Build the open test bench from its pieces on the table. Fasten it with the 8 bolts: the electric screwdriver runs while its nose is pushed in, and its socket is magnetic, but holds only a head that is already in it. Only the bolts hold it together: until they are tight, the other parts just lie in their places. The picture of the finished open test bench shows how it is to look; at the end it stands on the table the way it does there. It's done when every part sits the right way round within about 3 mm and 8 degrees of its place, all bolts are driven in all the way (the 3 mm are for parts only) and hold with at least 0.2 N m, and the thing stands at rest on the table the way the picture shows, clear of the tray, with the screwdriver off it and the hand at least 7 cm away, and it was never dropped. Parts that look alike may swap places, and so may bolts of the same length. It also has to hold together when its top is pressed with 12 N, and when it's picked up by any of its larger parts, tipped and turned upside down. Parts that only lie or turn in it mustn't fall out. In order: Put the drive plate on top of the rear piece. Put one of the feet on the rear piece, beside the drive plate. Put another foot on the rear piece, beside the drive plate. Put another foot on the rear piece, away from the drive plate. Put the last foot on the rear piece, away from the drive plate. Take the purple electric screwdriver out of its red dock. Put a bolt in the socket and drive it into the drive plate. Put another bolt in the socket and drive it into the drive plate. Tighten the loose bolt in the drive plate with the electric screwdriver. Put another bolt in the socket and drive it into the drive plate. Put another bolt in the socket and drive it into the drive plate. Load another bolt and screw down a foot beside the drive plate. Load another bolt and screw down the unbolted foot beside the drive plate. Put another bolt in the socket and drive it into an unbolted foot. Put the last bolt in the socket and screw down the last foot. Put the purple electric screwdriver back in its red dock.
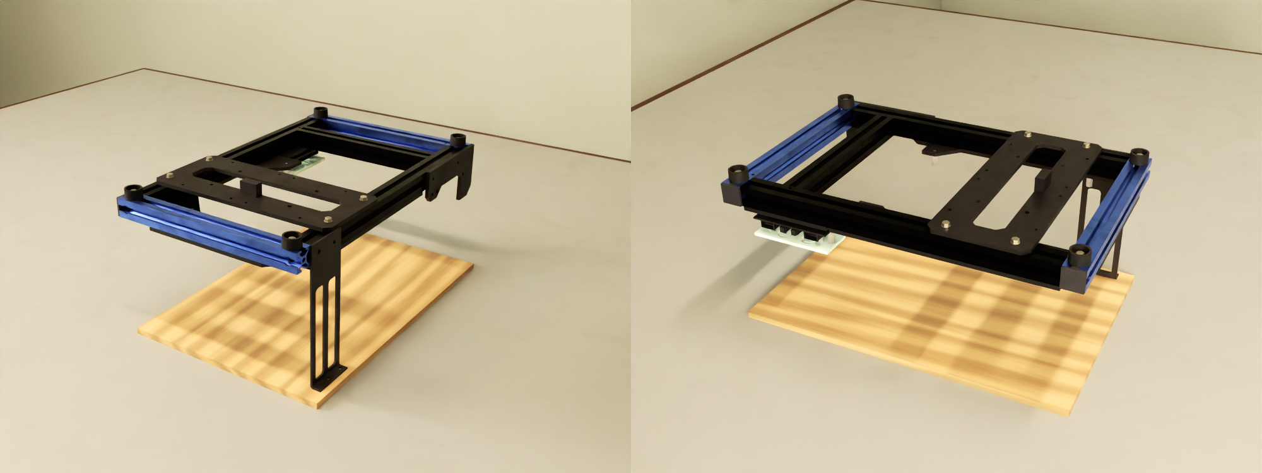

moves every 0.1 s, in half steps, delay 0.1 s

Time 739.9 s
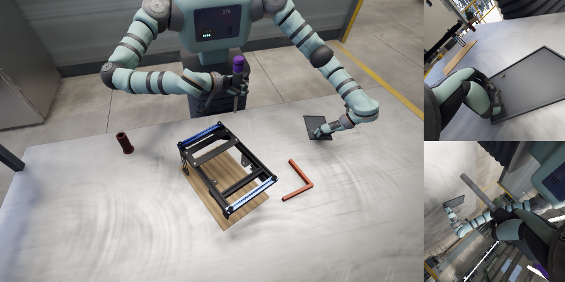C551 R529609390594517469528517594000t531555585i516529561m505528561e416602407 L616686402496599515599502517005t514474590i515448592m505464562e612622461

Lt501494497i501506497m500500497
L498502502
Lt500497499m500500497
L498498502i500502500m500500497
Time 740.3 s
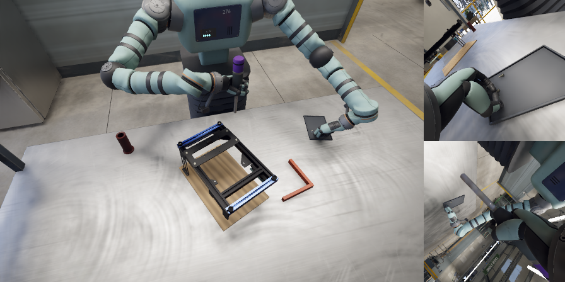C551 R529609390594517469528517594000t531555585i516529561m505528561e416602407 L616687402496599515599502517000t515468587i516454589m505464559e612623461

Lt500498501
Lt500498501m500500497
Lt500497500i500502500
Li500503500m500500497
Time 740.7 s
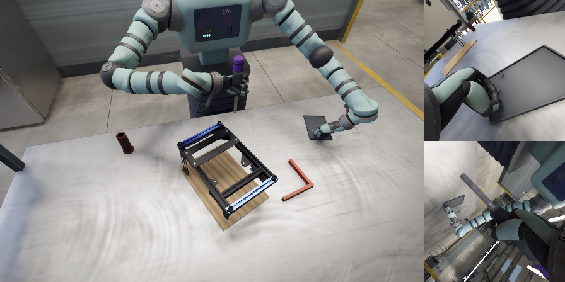C551 R529609390594517469528517594000t531555585i516529561m505528561e416602407 L616686402496599515599502517000t515467588i516455589m506464556e612623461

Lm500499498
Lt500497499
Lt500496499i500504499m500499499
Li501504499
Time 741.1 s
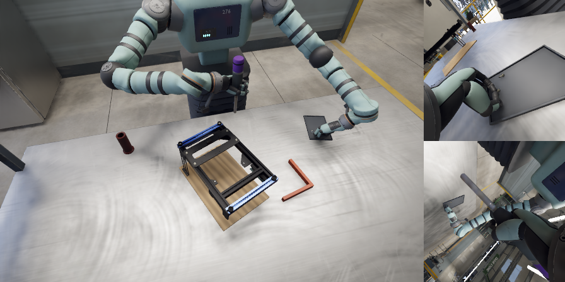C551 R529609390594517469528517594000t531555585i516529561m505528561e416602407 L616686402496599515599502517000t515467588i516455590m506463553e612622461

hold
hold
hold
hold
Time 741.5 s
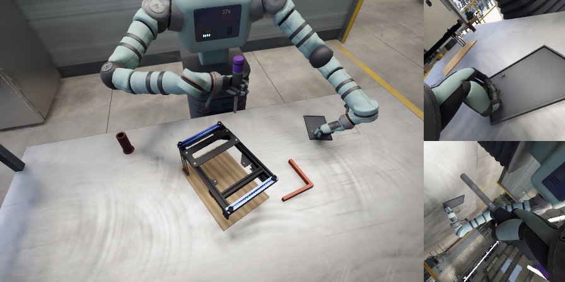C551 R529609390594517469528517594000t531555585i516529561m505528561e416602407 L616686402496599515599502517000t515466589i516455590m506462553e612622461

hold
hold
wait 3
L499490504t501498499i500502499
Rm500511484 L499478506
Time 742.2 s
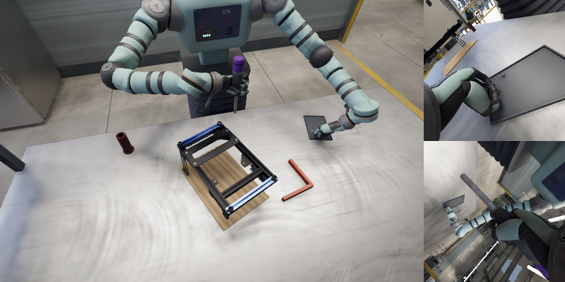C551 R529609390594517469528517594000t531555585i516529561m505528561e416602407 L616686402496599515599502517000t515466589i517455590m506462553e612622461

L501480504t500499500i499500500m500500501
L498488502m500500502
Li500501500
Rt498503499 Lm500500502
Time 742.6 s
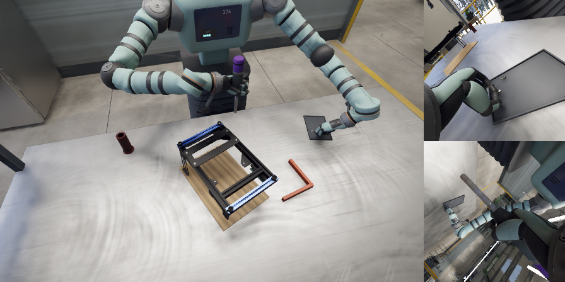C551 R529609390594517469528517594000t531555585i516529561m505527561e416602407 L616684403496599515599502517000t515467589i516455591m506463553e614622463

L498496502
hold
Lt500498499i500502499
R497496503 L498494502500498500500
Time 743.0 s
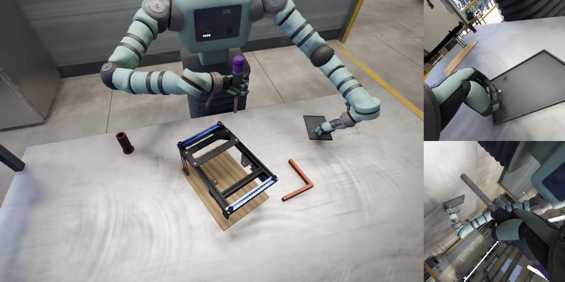C551 R529609390594517469528517594000t531555586i516529561m505527561e416602407 L616684403496599515599502517000t515467589i516455591m506463555e614622463

R494496501502502500500m500512485 L496490499500492500500
R492496502503502497500 L491486496502486502500
R488496503505502495500 L489486496503480503500
R484498502506504492500 L487486495505474505500
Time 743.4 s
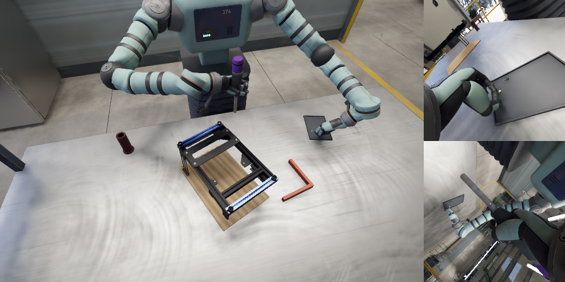C551 R529609390593516468529516594000t531555586i516529561m505527561e415603408 L615682402494599516597502522000t515467589i516455591m506463555e614622464

R480498500508506492500 L487484495506470507500
R475496499508506490500i501509484 L486482493505470505500
R475498499510508488500 L484484493505470505500m500500501
R473500500511508487500 L480484492504470507500
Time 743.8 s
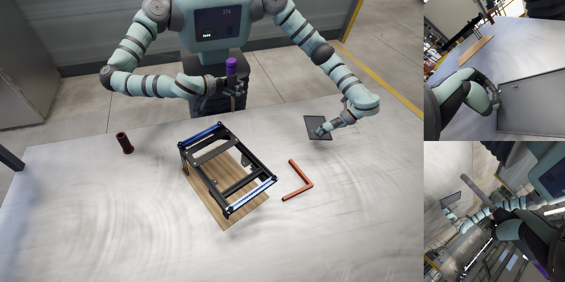C551 R524609389593511465534508594000t531555586i516529561m505527561e411607412 L612680401487597518590504542000t515466589i516455591m506463555e616623467

R473498500511508487500 L477482491504470507500
R474498502511508487500 L477482489504470507500
R474498502511508485500t497504498m499512485 L477482489502468508500
R473500500511508485500 L473480490502468508500
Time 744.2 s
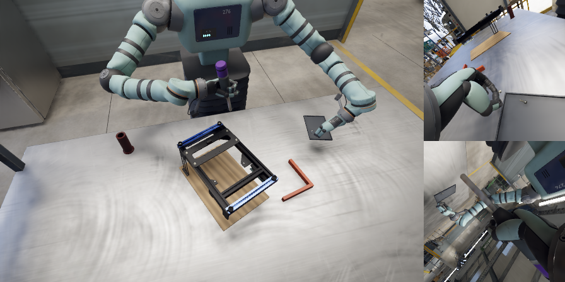C551 R519609389592505460540496592000t531555586i516529561m505527561e406614418 L607677398478596518578506562000t515466589i516455591m506463556e617624472

R473500500511508487500i502509485 L469480489502470508500
R473500500511508487500 L466480487502470508500
R475500499511508487500t498504497 L464478487502470510500
R475500499511508487500 L462478488500470510500
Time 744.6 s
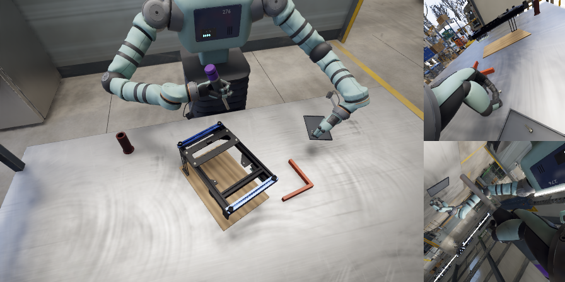C551 R512610388589499455545484588000t530555586i516529561m504527561e403621425 L601673395469594513560509579000t515466589i516456591m506463556e618626477

R473500500511508485500m500512486 L460478486500470508500
R474502502513508485500 L459478489500470508500
R476502501511508487500m501512486 L455478490500470508500
R475502499511508487500 L451480492500470508500
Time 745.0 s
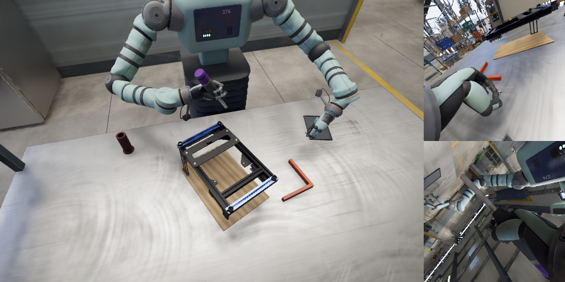C551 R507611388586494449547471583000t530555585i516529561m504527561e401628433 L592668392461592506540511591000t515466589i516456591m506463556e618628481

R475500499511508487500 L451478492498470509500
R475500499511508487500m500512485 L450478495498470509500
R474502502511508487500 L446480498498470509500
R474502502511508487500 L445480500495470507500
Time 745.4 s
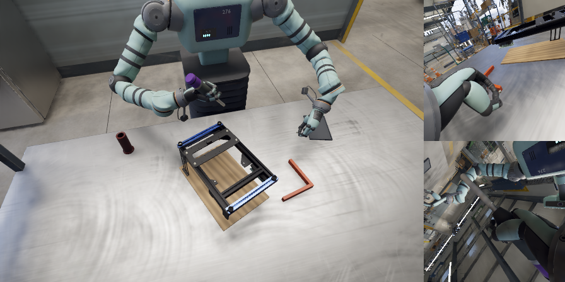C551 R501613387582490444548459577000t530555585i516529561m505527561e401633441 L580664390455589496517513598000t515466589i516456591m506463556e617630485

R475502499511508487500 L443478502495470507500
R475504499511510485500 L440480505496468509500e455546510
R476504501511510487500 L436480508495468507500
R476504501511508487500 L435480512495470507500t501498500
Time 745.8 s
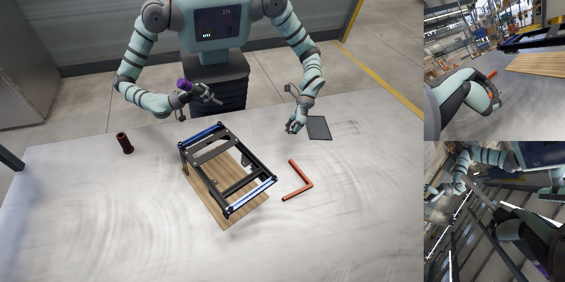C551 R495614387577486438548447570000t530555585i516529561m505527561e401639449 L567660389452586483493516598000t515466589i516456591m506463556e611637488

R475504499511508487500t499503499 L434480517495470507500
R477504497511508487500 L435482521495470505500
R477504499511508487500i503509485 L433484523495472505500
R475504499511508487500 L431484524495476505500
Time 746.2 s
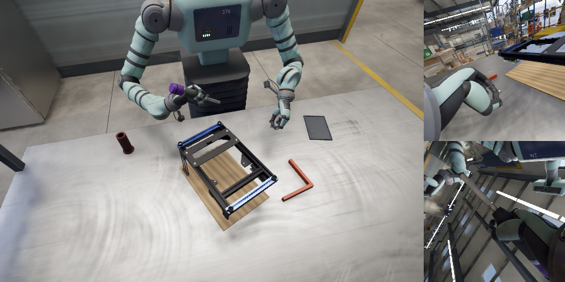C551 R490616386572485432546438563000t530555585i516529561m505527561e402643457 L555657392453583470472518594000t515466590i516456591m506463556e595649490

R476506501511508487500t498504498 L432484527497482503500
R476506501513510487500i502509485 L433484531498488502500e433518511
R478506501513508487500 L434484533e464508502
R480508500511508487500 L434486533e478504495
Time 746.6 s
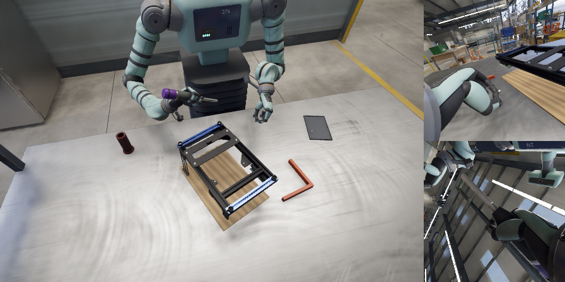C551 R484618386566484427543428555000t531555586i517529561m505527561e405646465 L540653397456581461457519588000t516465590i516456591m506463556e576656494

R482508500510508488500 L433486531e485502487
R486506501510508490500 L433486529e489500478
R493506504508506492500 L430486528e489498470
R499506506507504494500t498504497 L431486524e487496462
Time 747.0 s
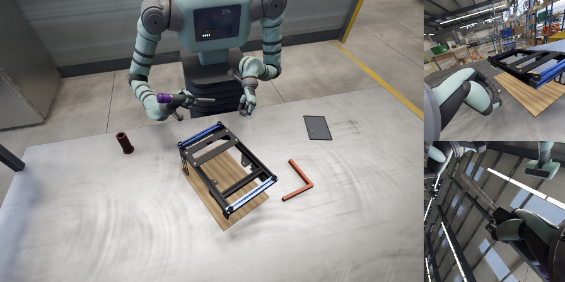C551 R479621385559484421537419545000t531555586i517529561m505527561e408649471 L523650404456580460455519587000t516465590i516456591m506463556e572657491

R504506507505504495500 L438486514e483494459
R508504506m499512485 L448488507
R512502508502500500500 L459488501e467498479
R510500508i501509485 L471488498
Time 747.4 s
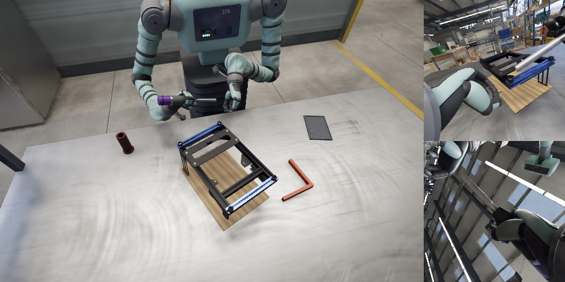C551 R479623386557484419535416541000t531555585i517529561m505527561e411651474 L509648407456581460455519587000t516465590i516456591m506463556e567656484

R508498506 L483490498
R507498505 L492494500
Rt498503499
Rm500512485
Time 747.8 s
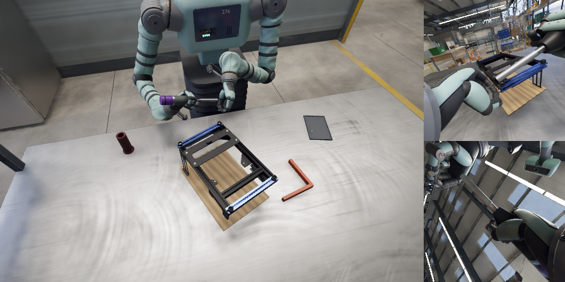C551 R481624387557484419534415541000t531555585i516529561m504527561e412651475 L504647407456581460455519587000t516465590i516456591m506463556e563656482

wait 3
Ri502509485
Rt497504498
hold
Rm501512485 Lt499499499
hold
hold
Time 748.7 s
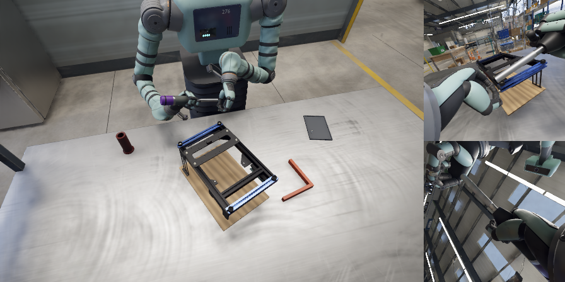C551 R481624387557484419534415541000t530555586i516529561m505527561e412651475 L504647407456581460456519588000t515465590i516456591m506463556e563656482

hold
Rm500512485
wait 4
Lt500498499
Rm499512485
Lt500499500
Rt498504498
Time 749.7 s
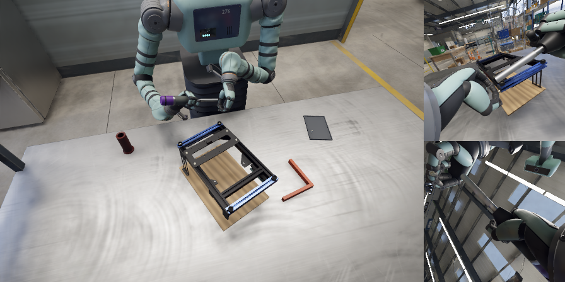C551 R481624387557484419534415541000t530555586i516529561m505527561e412651475 L504647407456581460456519588000t515465590i516456591m506463556e563656482

hold
hold
Li500502499
Rm500512485
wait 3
Rt498504497
hold
hold
R500500500505502503500
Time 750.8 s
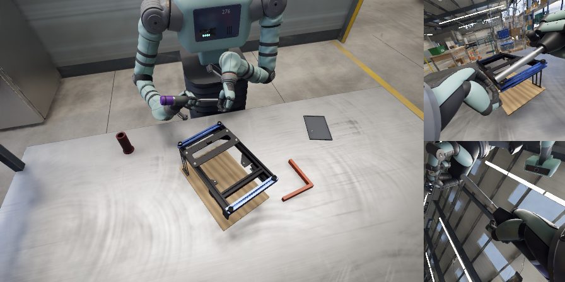C551 R481624387557484419534415541000t530555585i516529561m504527561e412651475 L504647407456581460456519588000t515465590i516456591m506463556e563656482

R500506498509504504500 Li501503499
R497514497513504505500m501512485
R496520493516506507500
R496524491518508508500
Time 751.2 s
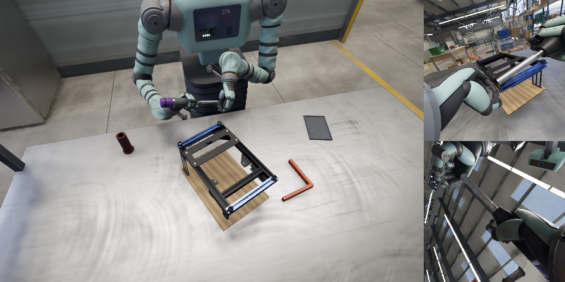C551 R480627386555492417538414534000t530555585i516529561m505527561e411651476 L504647407456581460456519588000t515466590i517457591m506463556e563656482

R496524491521506510500
R496524491521506510500t499503499m500512485 Li500502498
R496522491518506508500
R496516493514506507500
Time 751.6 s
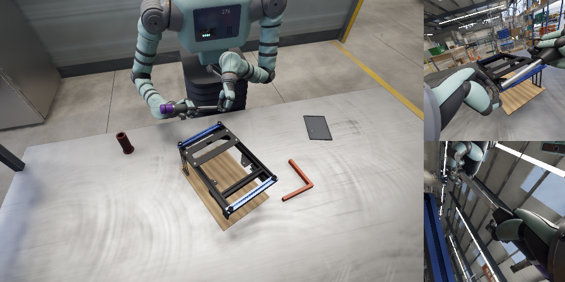C551 R479634383551507414544412519000t531555585i516529561m505527561e409650477 L504647407456581460456519588000t515466590i516457591m506463556e563656482

R499508496512504506500
Rm499512485
R500498502
Rt498503498
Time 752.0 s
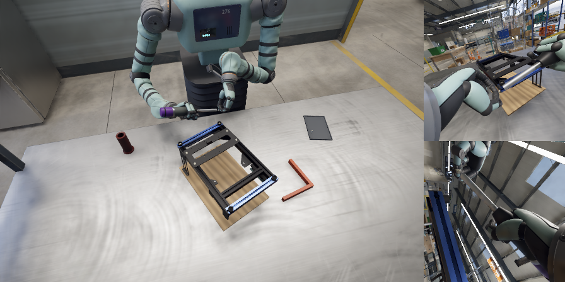C551 R478637382548513414546412512000t531555586i516529561m504527561e408650478 L504647407456581460456519588000t515466590i516457591m506463556e563656482

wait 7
Rm500512485
Rt497503498
hold
hold
hold
hold
hold
Rt498503499
Ri502509486
hold
hold
hold
R503496503
R508498506
R510500508
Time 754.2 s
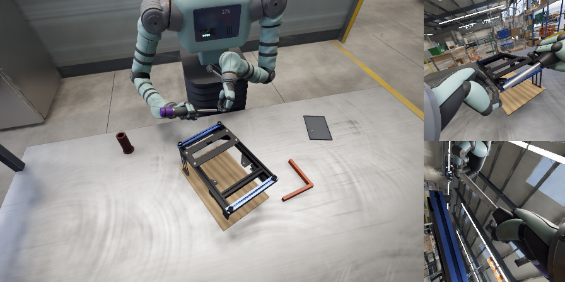C551 R478637383548513414546412513000t530555586i516529561m505527561e408650478 L504647407456581460456519588000t515466590i516457591m506463556e563656482

R510500506
R507498505
R505496503
R505496503
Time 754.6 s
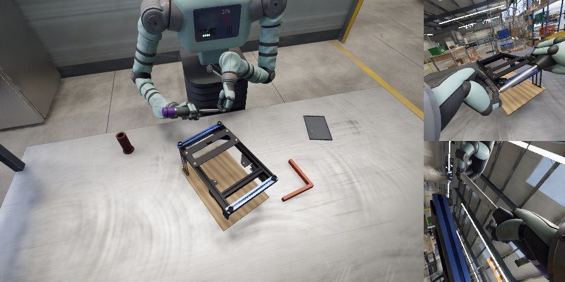C551 R480638383548513414546412513000t530555586i516529561m505527561e410650478 L504647407456581460456519588000t515466590i516457591m506463556e563656482

Ri502509485
R503498503
hold
R503496503498500500500
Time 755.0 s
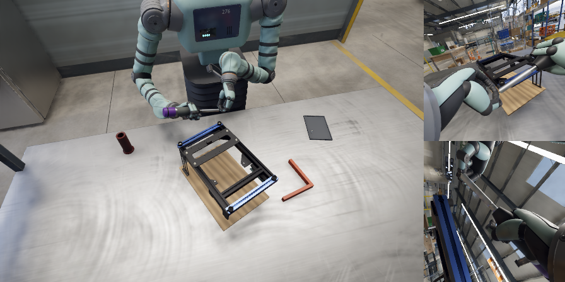C551 R480638383549513414546412513000t530555586i516529561m505527561e410651478 L504647407456581460456519588000t515466590i516456591m506463556e563656482

R503492503491498496500
R503490503482494494500t498504498
R505488503480492494500
R502490502487496497500
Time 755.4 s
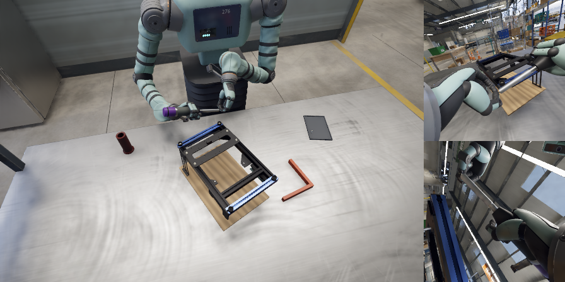C551 R481637384551503414543412522000t531555586i516529561m505527561e412651477 L504647407456581460456519588000t515466590i516456591m506463556e563656482

R500498502507502503500
R500504502525508509500
R498506502530510514500
R497506505529510512500
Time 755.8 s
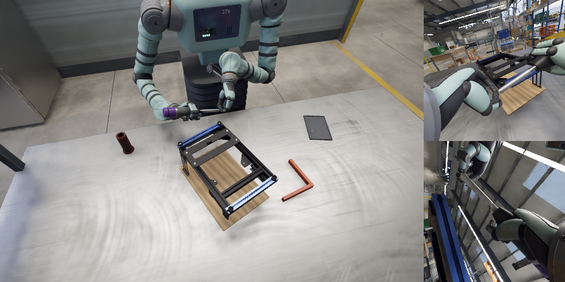C551 R481637383549511414546412514000t531555586i516529561m505527561e411651478 L504647407456581460456519588000t515466590i516456591m506463556e563656482

R497504505525510511500
R499502504518508508500
R503498503505502503500
R505494503493496497500m501512485
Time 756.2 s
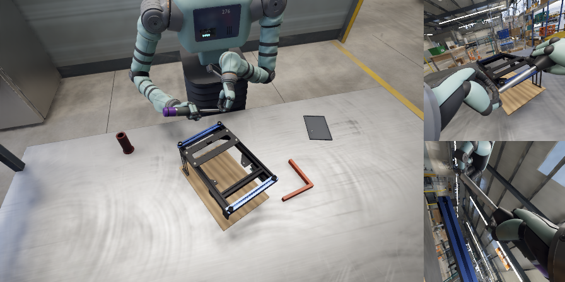C551 R480639384543528414551414498000t531555586i516529561m504527561e407649479 L504647407456581460456519588000t515466590i516456591m506463556e563656482

R505492503485494495500
R505490503480494492500
R505488503479492490500m500512485
R505488503478492493500
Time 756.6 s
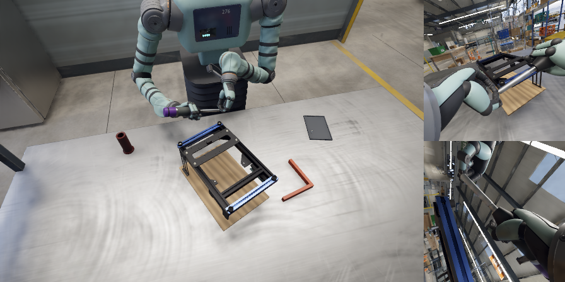C551 R480638384548514413547412511000t531555586i516529561m505527561e410650479 L504647407456581460456519588000t515466590i516456591m506463556e563656482

R505488503478492493500
R502490502484494493500
R498494498500500500500
R491496498513504505500
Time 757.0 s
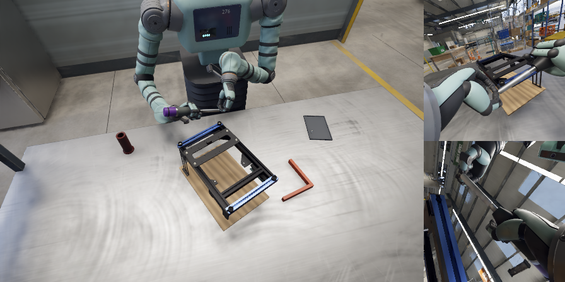C551 R481636383552500415541413525000t531555586i516529561m505527561e413652477 L504647407456581460456519588000t515466590i516456591m506463556e563656482

R489498498518506508500m499512485
R489498498518506508500
R490496500
R494492501
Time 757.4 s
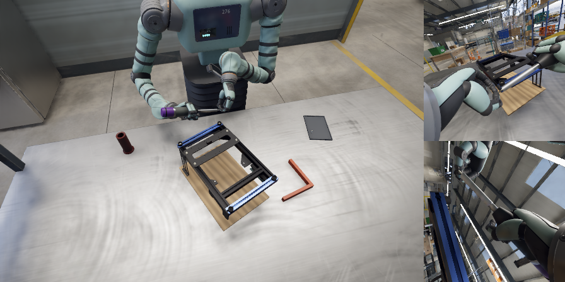C551 R479637383549512414546412514000t531555586i516529561m505527561e409650478 L504647407456581460456519588000t515466590i516456591m506463556e563656482

R497482503 Lt500498499i500501500
R499472506
R503498503
hold
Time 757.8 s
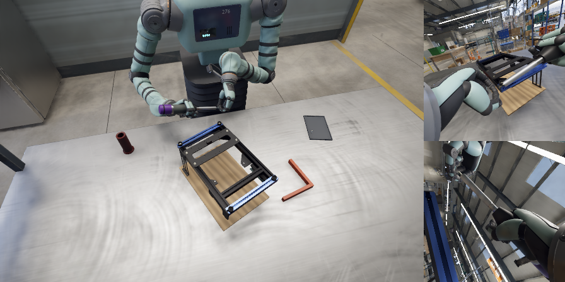C551 R478634383549513414546412513000t531555586i516529561m504527561e407649478 L504647407456581460456519588000t515465590i516457591m506463556e563656482

hold
Rm500512485
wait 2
R501484506
R505464511
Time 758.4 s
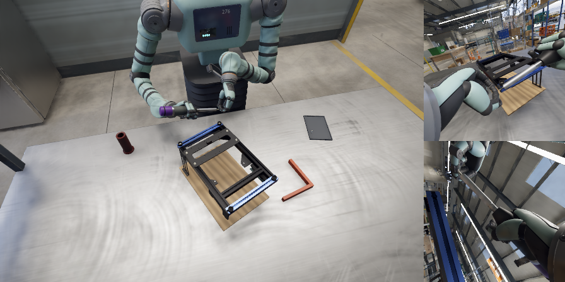C551 R478636383549513414546412513000t531555586i516529561m505527561e408650478 L504647407456581460456519588000t515465590i516457591m506463556e563656482

R507454515
R507462513
R504478509
hold
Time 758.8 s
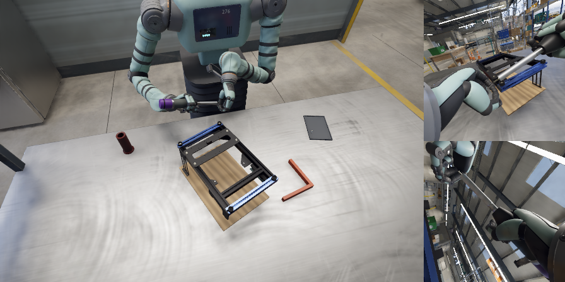C551 R479629385548513414546412513000t531555586i516529561m505527561e406649478 L504647407456581460456519588000t515465590i516457591m506463556e563656482

R500494502
hold
hold
hold
hold
Rt499503498
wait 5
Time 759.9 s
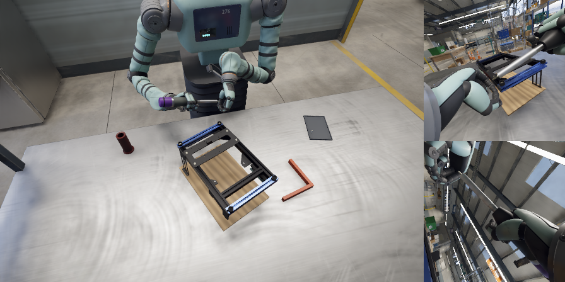C551 R479628385549513414546412513000t531555585i516529561m505527561e406648478 L504647407456581460456519588000t515465590i516457591m506463556e563656482

Rt498503498
hold
hold
hold
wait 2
